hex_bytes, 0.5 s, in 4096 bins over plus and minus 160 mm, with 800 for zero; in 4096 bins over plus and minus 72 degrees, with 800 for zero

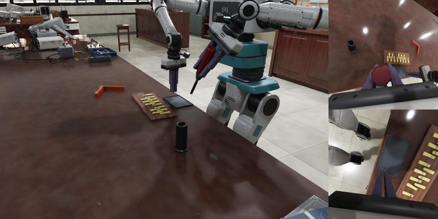R 48 447 1271, 0 100 0, -81 -1 -59, 8. L 134 249 925, -52 83 21, -45 -48 76, 33. Base. Camera 489, 0 40 91, 100 0 0

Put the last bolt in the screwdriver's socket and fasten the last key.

8007FC82E800800800EDF800800800800800800FFE800800800
